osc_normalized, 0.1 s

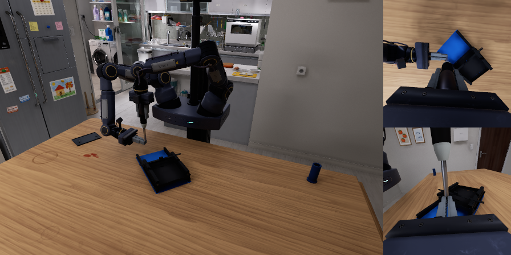R 452 -93 113, 1 99 -10, 100 -1 1, 3. L 453 -83 268, 0 0 -100, 1 100 0, 32. Base. Camera 1300 501 723, -83 -32 -46, -37 93 3

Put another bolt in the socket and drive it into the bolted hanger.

[0.000, 0.000, 0.000, 0.000, 0.000, 0.000, 0.89, 0.000, 0.000, 0.000, 0.000, 0.000, 0.000, 0.60, 0.000, 0.000, 0.000]
